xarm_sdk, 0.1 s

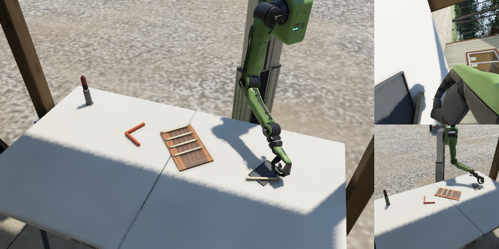R 545 -372 43, 33 -59 -73, 89 45 4, 0, tips 17 39 106, 19 52 108, 7 43 69, -10 41 61. Base. Camera 1209 -1193 1197, -68 35 -65, 47 89 -1
arm.set_servo_cartesian([545.1, -372.2, 42.8, 176.7, 42.6, 114.5])
arm.set_gripper_position(0)
arm.move_thumb(17.1, 39.3, 106.1)
arm.move_index(19.0, 51.9, 108.0)
arm.move_middle(6.5, 43.3, 68.6)
arm.move_ring(-9.8, 41.2, 60.7)
base.move(0.0, 0.0, 0.0)

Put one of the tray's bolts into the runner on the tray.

arm.set_servo_cartesian([547.6, -367.4, 37.7, 183.9, 47.6, 125.1])
arm.move_thumb(17.7, 42.2, 104.9)
arm.move_index(19.3, 49.3, 106.4)
arm.move_middle(6.4, 43.2, 69.1)
arm.move_ring(-9.8, 41.2, 61.3)
